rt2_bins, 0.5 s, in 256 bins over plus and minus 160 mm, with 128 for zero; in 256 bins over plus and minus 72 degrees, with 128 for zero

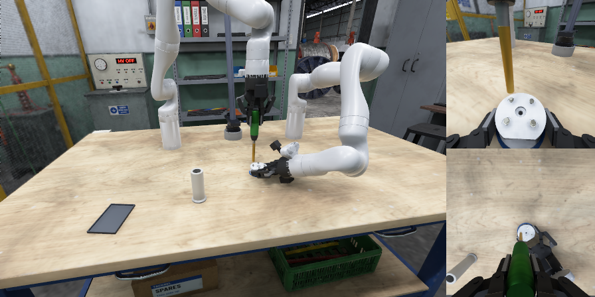R 394 -1 217, 0 0 -100, 0 100 0, 30. L 405 26 19, -74 -53 -42, -58 81 0, 66. Camera 1072 -216 415, -91 13 -40, 16 99 -2

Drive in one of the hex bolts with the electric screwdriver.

0 128 129 119 128 128 128 255 128 128 128 128 128 128 61
